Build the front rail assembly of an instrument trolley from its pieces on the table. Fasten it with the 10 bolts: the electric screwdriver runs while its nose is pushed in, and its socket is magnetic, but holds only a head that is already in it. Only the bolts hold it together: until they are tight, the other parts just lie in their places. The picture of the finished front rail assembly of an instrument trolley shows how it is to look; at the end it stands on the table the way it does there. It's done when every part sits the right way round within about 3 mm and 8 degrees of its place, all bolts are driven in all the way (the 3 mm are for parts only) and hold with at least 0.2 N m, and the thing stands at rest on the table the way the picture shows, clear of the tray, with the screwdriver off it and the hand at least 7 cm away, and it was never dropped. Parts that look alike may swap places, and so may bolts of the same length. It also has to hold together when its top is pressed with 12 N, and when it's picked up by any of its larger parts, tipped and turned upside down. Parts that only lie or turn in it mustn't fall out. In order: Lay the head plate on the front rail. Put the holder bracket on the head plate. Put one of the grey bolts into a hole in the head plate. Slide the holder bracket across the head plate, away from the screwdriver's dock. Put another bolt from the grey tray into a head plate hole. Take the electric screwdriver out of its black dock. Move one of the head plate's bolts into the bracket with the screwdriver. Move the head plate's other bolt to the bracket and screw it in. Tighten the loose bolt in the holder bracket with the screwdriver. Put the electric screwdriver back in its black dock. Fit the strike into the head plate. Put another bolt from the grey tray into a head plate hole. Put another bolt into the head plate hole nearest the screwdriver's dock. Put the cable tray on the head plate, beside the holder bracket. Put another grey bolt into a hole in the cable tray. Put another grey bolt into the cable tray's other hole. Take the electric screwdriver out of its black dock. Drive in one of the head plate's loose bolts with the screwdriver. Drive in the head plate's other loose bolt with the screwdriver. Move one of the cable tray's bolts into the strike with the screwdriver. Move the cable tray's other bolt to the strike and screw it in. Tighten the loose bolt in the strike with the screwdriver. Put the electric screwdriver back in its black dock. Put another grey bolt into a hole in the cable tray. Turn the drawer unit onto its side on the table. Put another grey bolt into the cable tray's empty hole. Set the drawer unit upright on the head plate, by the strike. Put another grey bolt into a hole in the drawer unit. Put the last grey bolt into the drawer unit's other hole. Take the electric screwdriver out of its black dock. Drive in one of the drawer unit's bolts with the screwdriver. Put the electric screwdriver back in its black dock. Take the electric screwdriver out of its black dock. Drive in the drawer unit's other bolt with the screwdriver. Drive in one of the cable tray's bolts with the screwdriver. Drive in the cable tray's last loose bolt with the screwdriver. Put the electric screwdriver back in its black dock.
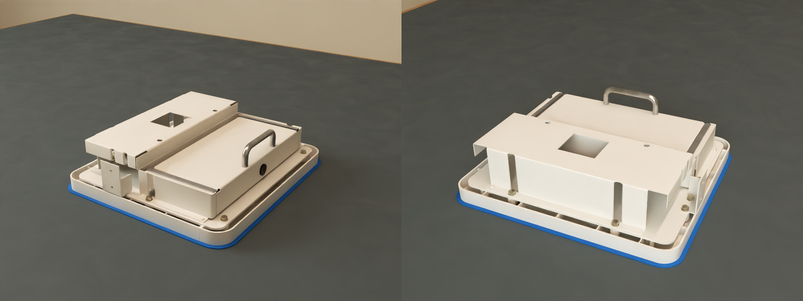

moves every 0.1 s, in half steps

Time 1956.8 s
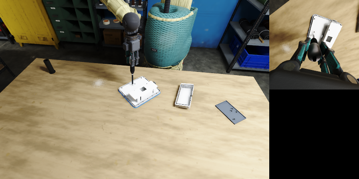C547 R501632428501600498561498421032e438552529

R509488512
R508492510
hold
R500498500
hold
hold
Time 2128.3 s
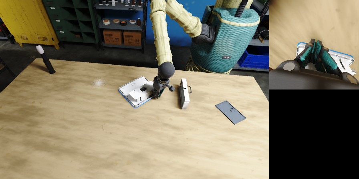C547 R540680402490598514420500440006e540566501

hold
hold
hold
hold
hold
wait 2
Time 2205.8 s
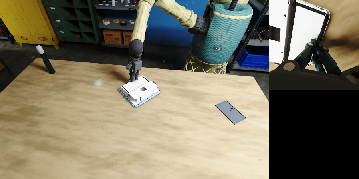C547 R502672433493600493440501580006e535575548

hold
hold
hold
hold
hold
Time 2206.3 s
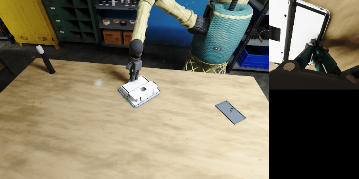C547 R502672433493600493440501580006e535575548

hold
hold
hold
hold
hold
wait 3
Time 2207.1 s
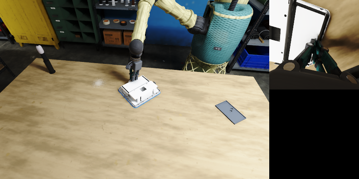C547 R502672433493600493440501580006e535575548

hold
hold
hold
hold
hold
hold
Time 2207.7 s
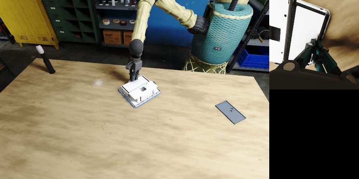C547 R502672433493600493440501580006e535575548

hold
hold
hold
hold
hold
hold
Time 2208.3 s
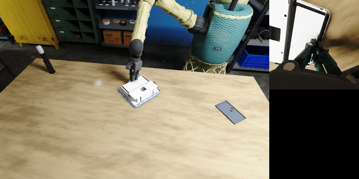C547 R502672433493600493440501580006e535575548

hold
hold
hold
hold
hold
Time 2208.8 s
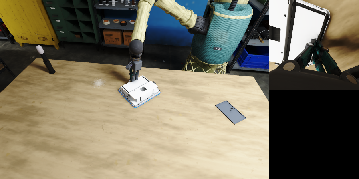C547 R502672433493600493440501580006e535575548

hold
hold
hold
hold
hold
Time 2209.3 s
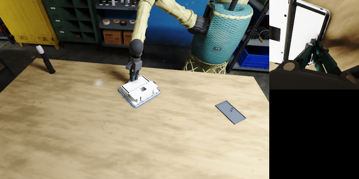C547 R502672433493600493440501580006e535575548

hold
hold
hold
hold
hold
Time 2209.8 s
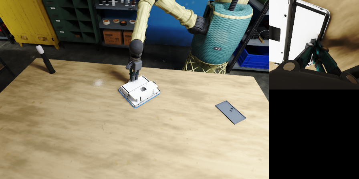C547 R502672433493600493440501580006e535575548

hold
hold
hold
hold
hold
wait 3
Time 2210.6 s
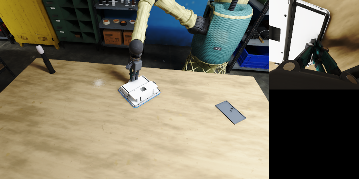C547 R502672433493600493440501580006e535575548

hold
hold
hold
hold
hold
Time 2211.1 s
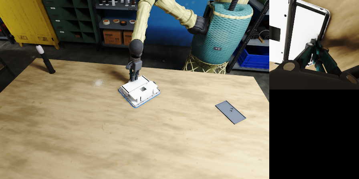C547 R502672433493600493440501580006e535575548

hold
hold
hold
hold
hold
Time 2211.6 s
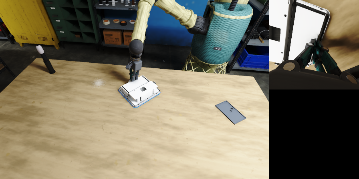C547 R502672433493600493440501580006e535575548

hold
hold
hold
hold
hold
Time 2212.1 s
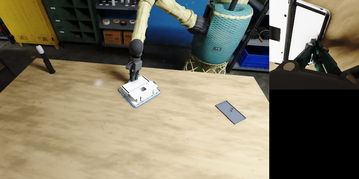C547 R502672433493600493440501580006e535575548

hold
hold
hold
hold
hold
hold
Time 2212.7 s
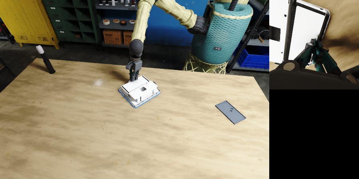C547 R502672433493600493440501580006e535575548

hold
hold
hold
hold
hold
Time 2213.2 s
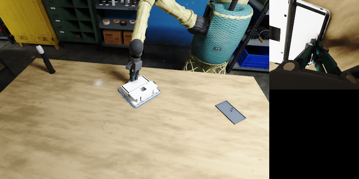C547 R502672433493600493440501580006e535575548

hold
hold
hold
hold
hold
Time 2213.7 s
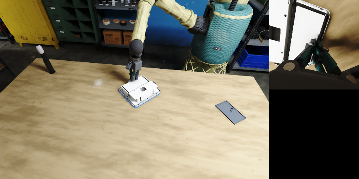C547 R502672433493600493440501580006e535575548

R506504496
R504500498
R504496498500500502500
R506492498
hold
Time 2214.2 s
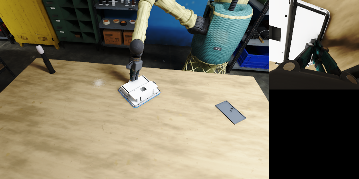C547 R502672433492599493440501580006e535575548

hold
hold
hold
hold
hold
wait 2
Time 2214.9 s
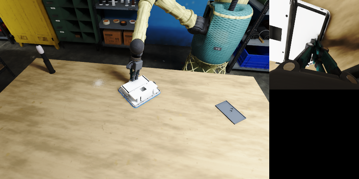C547 R502672433492599493440501580006e535574548

hold
hold
R502500500
R502504500500498500500
R502506500
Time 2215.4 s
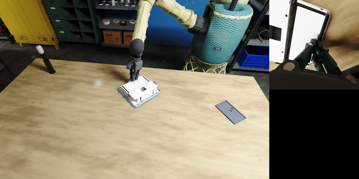C547 R502672433492599493440501580006e535575548

R502506500
R502506500
R502508500
R502510498
hold
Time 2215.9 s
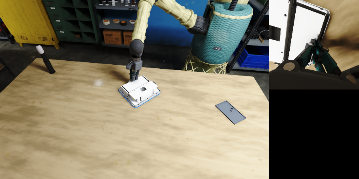C547 R502672433493599493440501580006e535575548

R502510498
hold
hold
hold
hold
hold
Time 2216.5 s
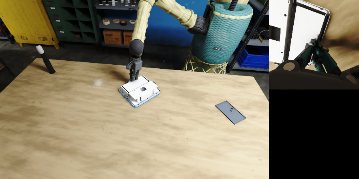C547 R502672433493599493440501580006e535575548

hold
hold
hold
hold
hold
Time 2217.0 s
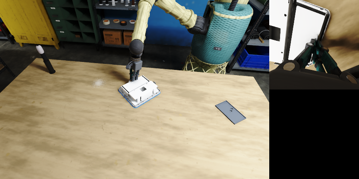C547 R502672433493599493440501580006e535575548

hold
hold
hold
hold
hold
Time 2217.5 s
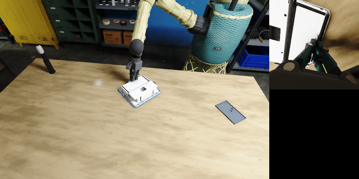C547 R502672433493599493440501580006e535575548

hold
hold
hold
hold
hold
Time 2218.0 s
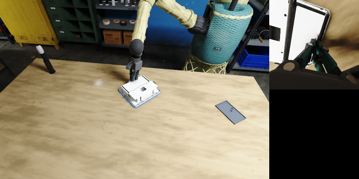C547 R502672433493599493440501580006e535575548

hold
hold
hold
hold
hold
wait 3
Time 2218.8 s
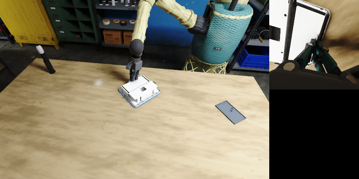C547 R502672433493599493440501580006e535575548

hold
hold
hold
hold
hold
hold
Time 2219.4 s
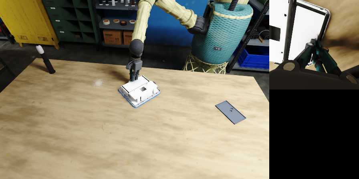C547 R502672433493599493440501580006e535575548

hold
hold
hold
hold
hold
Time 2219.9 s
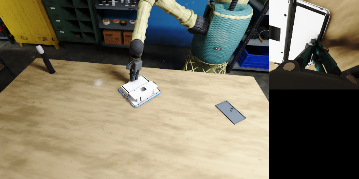C547 R502672433493599493440501580006e535575548

hold
hold
hold
hold
hold
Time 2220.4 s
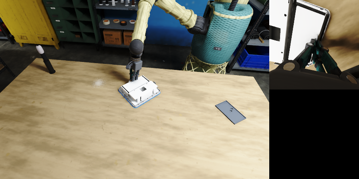C547 R502672433493599493440501580006e535575548

hold
hold
hold
hold
hold
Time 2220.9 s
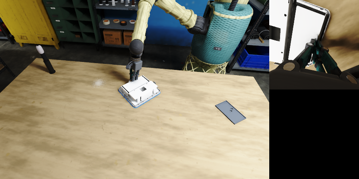C547 R502672433493599493440501580006e535575548

hold
hold
hold
hold
hold
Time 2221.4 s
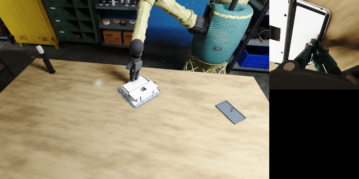C547 R502672433493599493440501580006e535575548

hold
hold
hold
hold
hold
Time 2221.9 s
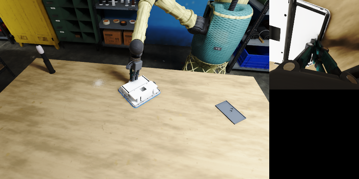C547 R502672433493599493440501580006e535575548

hold
hold
hold
hold
hold
